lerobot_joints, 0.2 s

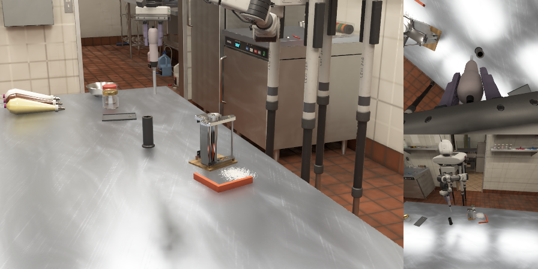R joints -62 106 75 86 80 105 93, 762 168 385, 5 8 -100, 86 -50 0, 35. Torso joints 670. Base. Camera 1280 1997 648, -34 -89 -30, -93 36 -1
{"j1.pos": -61.6, "j2.pos": 106.4, "j3.pos": 74.9, "j4.pos": 85.8, "j5.pos": 79.6, "j6.pos": 105.4, "j7.pos": 93.1, "grip.pos": 32, "t1.pos": 669.8, "forward.pos": 0.0, "left.pos": 0.0, "turn_left.pos": 0.0}

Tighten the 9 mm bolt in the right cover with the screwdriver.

{"j1.pos": -67.6, "j2.pos": 106.8, "j3.pos": 72.7, "j4.pos": 87.1, "j5.pos": 78.8, "j6.pos": 106.9, "j7.pos": 97.1, "grip.pos": 23, "t1.pos": 669.8, "forward.pos": 0.0, "left.pos": 0.0, "turn_left.pos": 0.0}
